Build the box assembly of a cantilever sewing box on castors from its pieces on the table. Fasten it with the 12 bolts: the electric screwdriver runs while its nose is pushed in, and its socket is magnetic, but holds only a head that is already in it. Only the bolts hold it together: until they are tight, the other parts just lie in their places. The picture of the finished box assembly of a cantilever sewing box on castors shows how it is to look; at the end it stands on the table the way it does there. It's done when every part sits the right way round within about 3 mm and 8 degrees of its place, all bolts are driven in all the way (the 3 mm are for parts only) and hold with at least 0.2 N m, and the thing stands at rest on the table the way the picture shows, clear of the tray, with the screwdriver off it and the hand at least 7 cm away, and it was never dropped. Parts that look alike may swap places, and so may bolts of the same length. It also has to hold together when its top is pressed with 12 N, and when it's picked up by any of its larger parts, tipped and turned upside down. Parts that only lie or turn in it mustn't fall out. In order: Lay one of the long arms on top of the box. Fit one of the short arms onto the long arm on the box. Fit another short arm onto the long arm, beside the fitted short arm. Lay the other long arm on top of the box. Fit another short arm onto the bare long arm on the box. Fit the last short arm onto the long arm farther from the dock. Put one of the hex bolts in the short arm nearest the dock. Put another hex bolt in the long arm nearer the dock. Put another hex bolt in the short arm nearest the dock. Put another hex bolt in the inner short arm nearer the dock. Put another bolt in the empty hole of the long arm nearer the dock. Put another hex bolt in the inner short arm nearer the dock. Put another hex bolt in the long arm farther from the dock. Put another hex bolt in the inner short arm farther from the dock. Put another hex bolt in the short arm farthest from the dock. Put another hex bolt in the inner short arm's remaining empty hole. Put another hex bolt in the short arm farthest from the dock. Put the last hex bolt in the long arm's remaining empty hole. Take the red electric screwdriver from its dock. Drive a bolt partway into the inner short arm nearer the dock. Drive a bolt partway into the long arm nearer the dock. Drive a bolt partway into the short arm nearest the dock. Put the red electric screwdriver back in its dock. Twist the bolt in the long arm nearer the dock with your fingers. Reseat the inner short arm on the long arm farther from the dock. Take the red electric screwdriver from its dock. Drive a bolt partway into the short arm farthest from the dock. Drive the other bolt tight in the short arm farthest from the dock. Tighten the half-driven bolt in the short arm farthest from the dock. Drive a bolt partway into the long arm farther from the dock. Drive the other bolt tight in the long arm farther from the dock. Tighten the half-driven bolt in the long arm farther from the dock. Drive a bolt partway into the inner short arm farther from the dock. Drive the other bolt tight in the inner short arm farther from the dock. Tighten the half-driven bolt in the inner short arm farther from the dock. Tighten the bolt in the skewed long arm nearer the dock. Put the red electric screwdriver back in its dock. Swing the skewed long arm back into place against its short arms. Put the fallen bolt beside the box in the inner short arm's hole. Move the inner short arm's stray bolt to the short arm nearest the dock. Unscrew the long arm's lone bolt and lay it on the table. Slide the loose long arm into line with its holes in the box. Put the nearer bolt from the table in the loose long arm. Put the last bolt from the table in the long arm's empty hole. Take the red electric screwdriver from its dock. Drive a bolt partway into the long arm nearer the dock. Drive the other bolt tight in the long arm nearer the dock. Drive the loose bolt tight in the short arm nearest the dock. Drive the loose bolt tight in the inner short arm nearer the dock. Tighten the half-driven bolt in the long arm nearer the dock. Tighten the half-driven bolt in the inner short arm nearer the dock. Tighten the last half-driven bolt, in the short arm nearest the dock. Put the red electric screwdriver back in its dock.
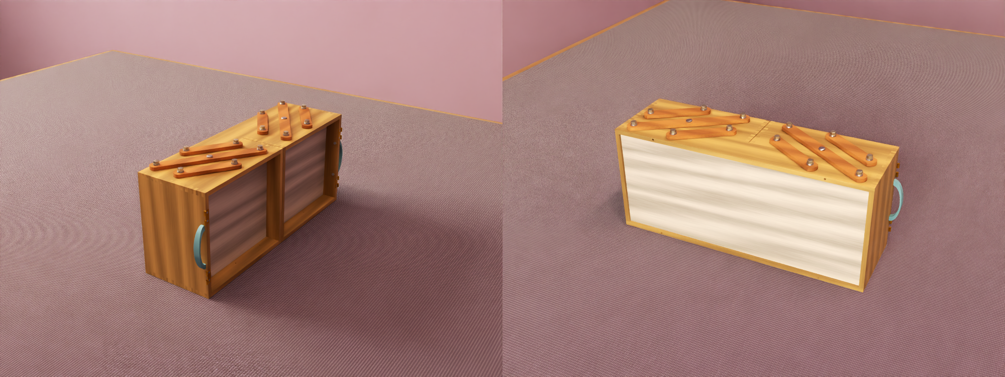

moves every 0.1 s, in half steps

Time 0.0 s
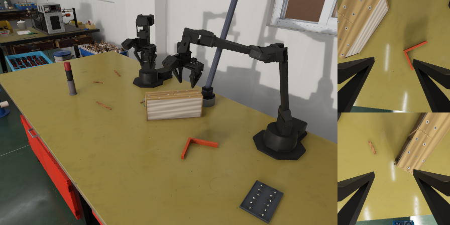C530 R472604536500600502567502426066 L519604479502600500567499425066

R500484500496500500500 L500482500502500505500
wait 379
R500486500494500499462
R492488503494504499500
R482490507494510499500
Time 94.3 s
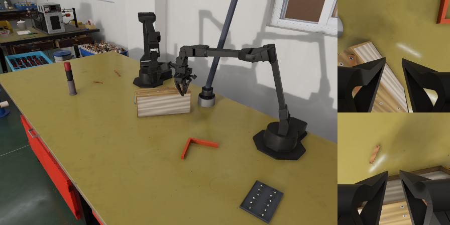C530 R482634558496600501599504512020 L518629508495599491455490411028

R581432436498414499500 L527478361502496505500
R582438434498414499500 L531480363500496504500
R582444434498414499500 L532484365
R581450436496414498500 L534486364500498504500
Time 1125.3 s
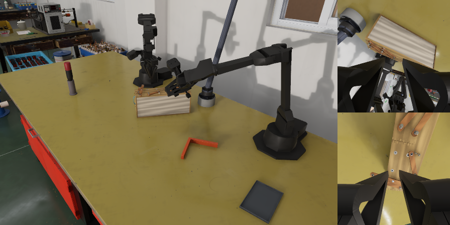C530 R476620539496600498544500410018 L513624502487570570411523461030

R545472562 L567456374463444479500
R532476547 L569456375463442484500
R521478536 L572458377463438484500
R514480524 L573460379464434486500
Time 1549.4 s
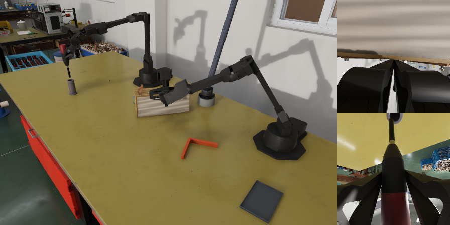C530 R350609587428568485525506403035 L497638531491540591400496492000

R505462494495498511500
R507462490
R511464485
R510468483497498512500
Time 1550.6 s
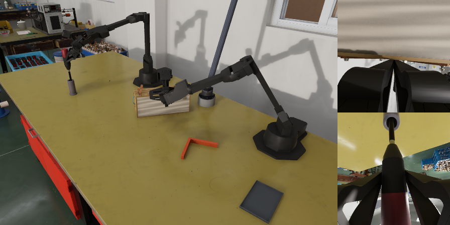C530 R351615585427567486525507403035 L497638531491540591400496492000

R499508488
R498512490
R498518490
R498522490
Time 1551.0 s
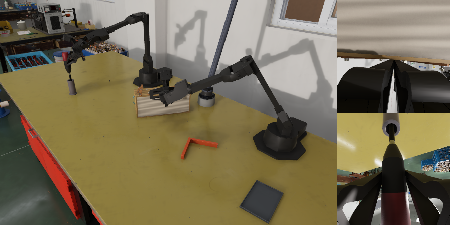C530 R351620585427567486525507404035 L497638531491540591400496492000

R498526490
R499526488
R499526487498496505500
R499522487
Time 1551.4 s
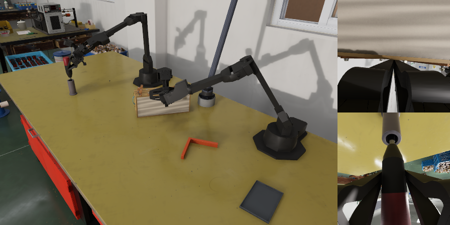C530 R351627584427567486525507403035 L497638531491540591400496492000

R499518487
R499512488
R498506490
R500504491
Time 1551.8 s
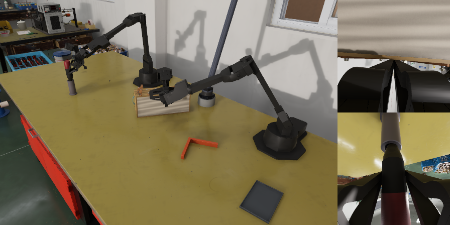C530 R351632584427567485526507404035 L497638531491540591400496492000

R501504494
R503504493497498501500
hold
hold
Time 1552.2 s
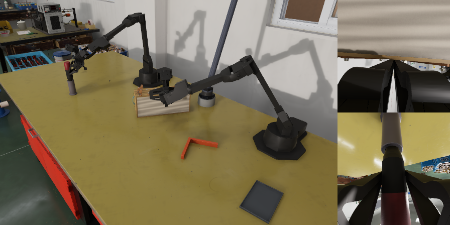C530 R351633584426566485526507404035 L497638531491540591400496492000

hold
hold
hold
hold
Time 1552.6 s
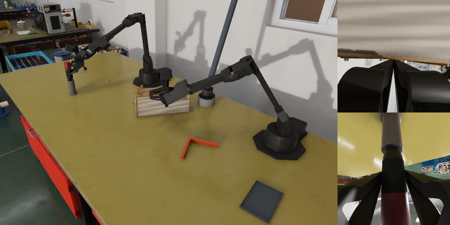C530 R351633584426566485526507404035 L497638531491540591400496492000

hold
hold
hold
hold
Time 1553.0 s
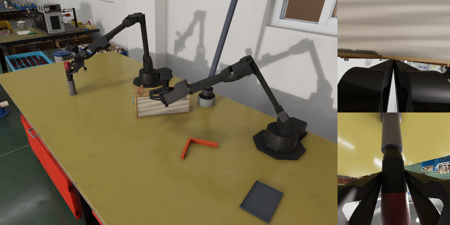C530 R351633584426566485526507404035 L497638531491540591400496492000

hold
hold
hold
hold
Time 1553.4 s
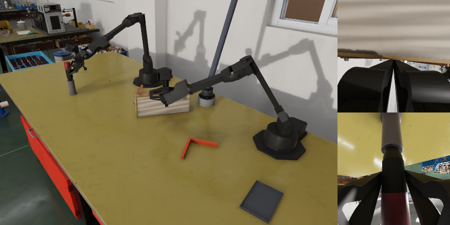C530 R351633584426566485526507404035 L497638531491540591400496492000

hold
hold
R504496491
hold
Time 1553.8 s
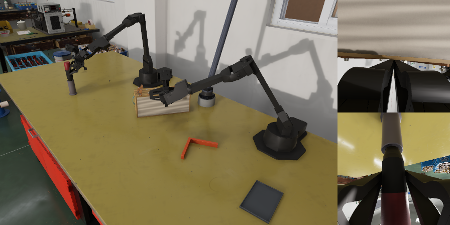C530 R351633584426566485526507404035 L497638531491540591400496492000

hold
hold
hold
hold
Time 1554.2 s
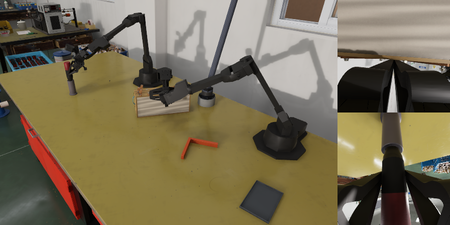C530 R351633584427566485526507404035 L497638531491540591400496492000

hold
hold
hold
hold
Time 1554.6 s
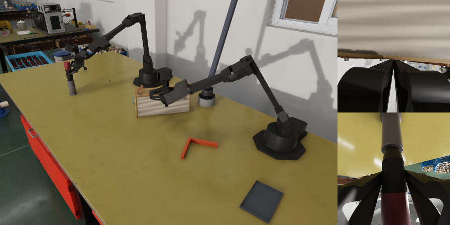C530 R351633584427566485526507404035 L497638531491540591400496492000

hold
hold
hold
hold
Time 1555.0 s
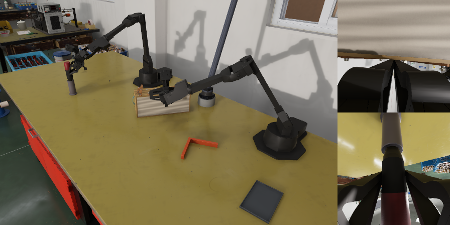C530 R351633584427566485526507404035 L497638531491540591400496492000

hold
hold
hold
hold
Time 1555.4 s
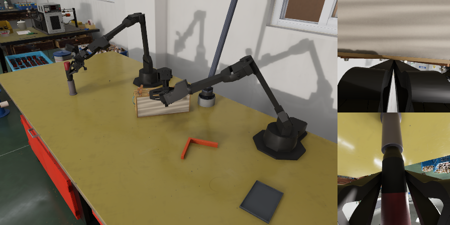C530 R351633584427566485526507404035 L497638531491540591400496492000

hold
hold
hold
hold
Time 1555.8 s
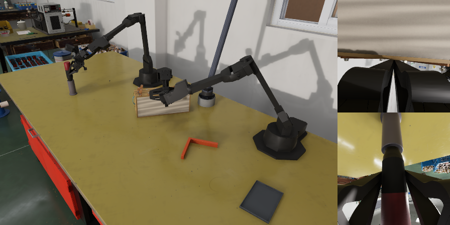C530 R351633584427566485526507404035 L497638531491540591400496492000

hold
hold
hold
hold
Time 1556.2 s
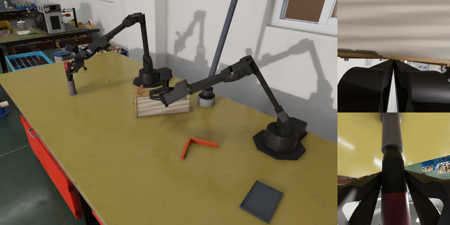C530 R351633584427566485526507404035 L497638531491540591400496492000

hold
hold
hold
hold
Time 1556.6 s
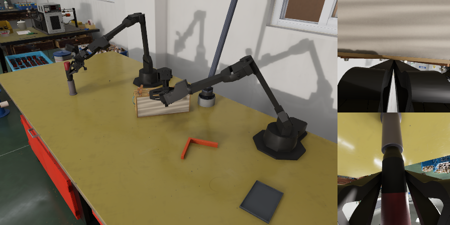C530 R351633584427566485526507404035 L497638531491540591400496492000

hold
hold
hold
hold
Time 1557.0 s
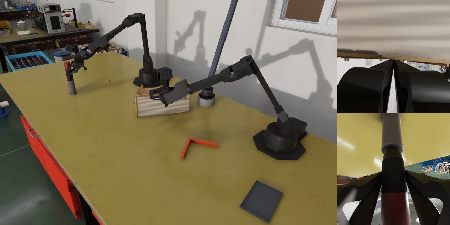C530 R351633584427566485526507404035 L497638531491540591400496492000

hold
hold
hold
hold
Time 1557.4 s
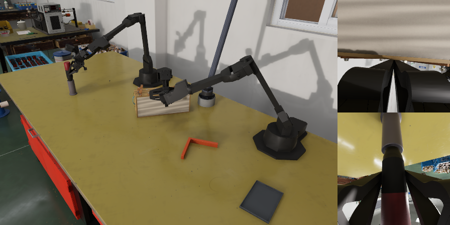C530 R351633584427566485526507404035 L497638531491540591400496492000

hold
hold
hold
hold
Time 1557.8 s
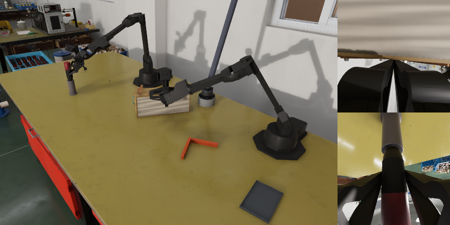C530 R351633584427566485526507404035 L497638531491540591400496492000

hold
hold
hold
hold
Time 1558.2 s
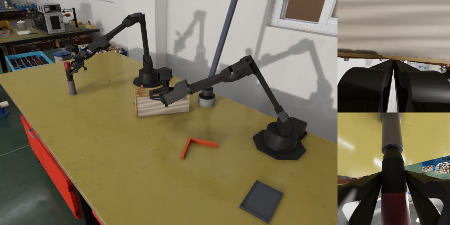C530 R351633584427566485526507404035 L497638531491540591400496492000

hold
hold
hold
hold
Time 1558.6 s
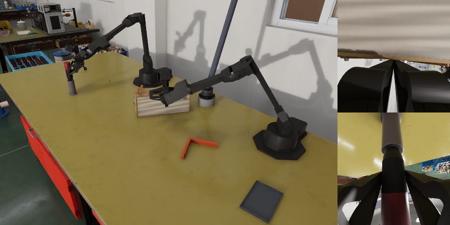C530 R351633584427566485526507404035 L497638531491540591400496492000

hold
hold
hold
hold
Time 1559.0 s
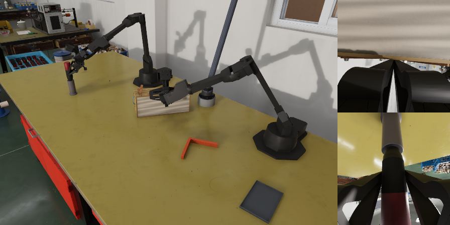C530 R351633584427566485526507404035 L497638531491540591400496492000

hold
hold
hold
hold
